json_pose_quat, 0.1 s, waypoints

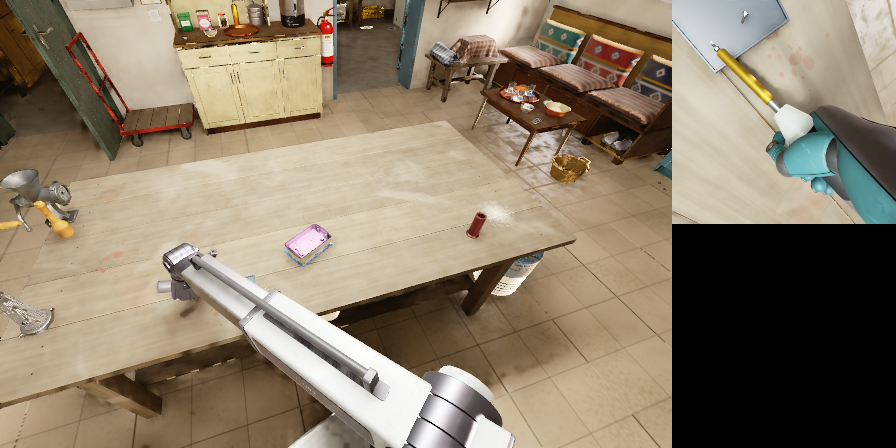R 678 469 50, 74 33 -59, -63 3 -77, 0, tips 36 65 102, 19 31 76, 5 29 74, -8 25 72, -21 28 72. Base. Camera 31 151 904, 65 -19 -73, -27 -96 0
{"arm": {"position": [0.678, 0.469, 0.050], "rotation": [0.410, -0.670, 0.589, -0.189], "gripper": 0.000, "thumb": [0.036, 0.065, 0.102], "index": [0.019, 0.031, 0.076], "middle": [0.005, 0.029, 0.074], "ring": [-0.008, 0.025, 0.072], "little": [-0.021, 0.028, 0.072]}, "base": [0.000, 0.000, 0.000]}

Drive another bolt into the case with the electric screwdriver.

{"arm": {"position": [0.678, 0.469, 0.048], "rotation": [0.412, -0.669, 0.590, -0.188], "thumb": [0.034, 0.075, 0.096], "index": [0.018, 0.030, 0.052], "middle": [0.006, 0.029, 0.063], "ring": [-0.008, 0.027, 0.053], "little": [-0.018, 0.028, 0.046]}, "base": [0.000, 0.001, 0.000]}
